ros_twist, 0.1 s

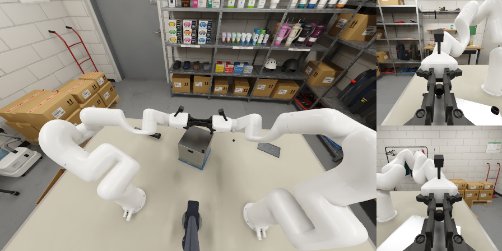R 442 -26 1041, 0 100 0, 100 0 -1, 16. L 442 25 1041, 0 -100 0, -100 0 -1, 15. Camera -81 9 1568, 68 8 -73, 11 -99 0

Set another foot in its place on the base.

right_twist: {linear: {x: 0.001, y: -0.002, z: 0.004}, angular: {x: 0.00, y: -0.04, z: -0.01}}
right_gripper: {position: 0.031}
left_twist: {linear: {x: 0.000, y: 0.000, z: 0.000}, angular: {x: 0.00, y: 0.00, z: 0.00}}
left_gripper: {position: 0.009}
